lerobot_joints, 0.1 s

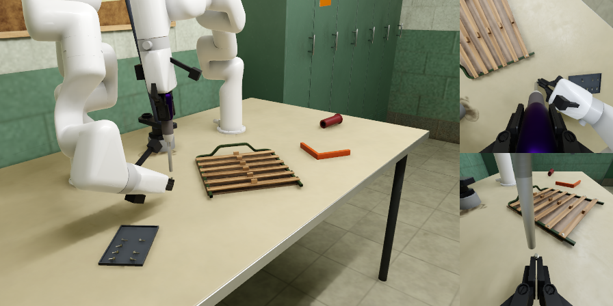R joints -8 18 -13 140 54 77 -161, 370 -266 62, -15 87 -47, 99 16 -2, 2. L joints 58 37 11 61 -12 84 102, 359 -236 263, 9 5 -100, 56 -83 1, 36. Camera 1127 -812 512, -64 68 -37, 73 68 -2
{"right_j1.pos": -8.0, "right_j2.pos": 18.3, "right_j3.pos": -12.9, "right_j4.pos": 139.9, "right_j5.pos": 54.0, "right_j6.pos": 77.4, "right_j7.pos": -161.0, "right_grip.pos": 2, "left_j1.pos": 57.8, "left_j2.pos": 36.6, "left_j3.pos": 11.1, "left_j4.pos": 60.5, "left_j5.pos": -12.3, "left_j6.pos": 84.0, "left_j7.pos": 102.2, "left_grip.pos": 41}

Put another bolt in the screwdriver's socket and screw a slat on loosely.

{"right_j1.pos": -8.7, "right_j2.pos": 19.2, "right_j3.pos": -12.6, "right_j4.pos": 140.2, "right_j5.pos": 55.1, "right_j6.pos": 78.6, "right_j7.pos": -163.7, "right_grip.pos": 0, "left_j1.pos": 57.7, "left_j2.pos": 36.5, "left_j3.pos": 11.1, "left_j4.pos": 60.4, "left_j5.pos": -12.3, "left_j6.pos": 84.1, "left_j7.pos": 102.2, "left_grip.pos": 0}
